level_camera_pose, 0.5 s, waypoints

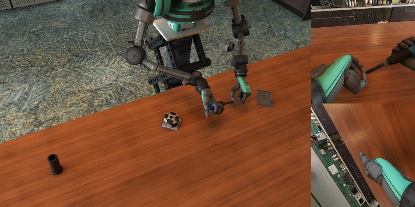R 316 915 913, 62 -42 -67, -8 81 -58, 0, tips 65 95 80, 22 47 79, 5 46 78, -11 43 76, -30 53 79. L 413 1018 1041, -44 84 -33, -61 0 79, 0, tips 17 -40 106, 19 -52 108, 7 -45 63, -10 -43 56, -22 -42 51. Base. Camera 1810, 1 70 71, 100 -2 0
R579729478562458433492581442000t500500500i500500500m500500500r500500500l500500500 L603754510456584467439500579000t500500500i500500500m500500500r500500500l500500500 B500500500

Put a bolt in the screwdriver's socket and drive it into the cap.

R581729479562458433492581442000t499500500i500500498m500501497r500501497l500500501 Lt501491496i502510492m500500501l500500501
